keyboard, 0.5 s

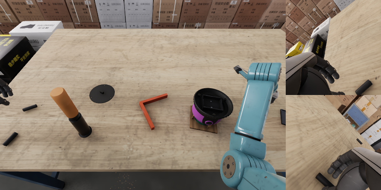R 453 468 338, -1 100 0, 99 1 13, 30, tips 15 25 124, 24 69 126, 6 69 125. L -510 406 328, 0 100 0, 45 0 -89, 30, tips 15 -24 124, 24 -69 126, 7 -70 125. Base. Head 0 50. Camera 494, 0 77 64, 100 0 0

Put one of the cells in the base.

R> f5 w2 L> x1
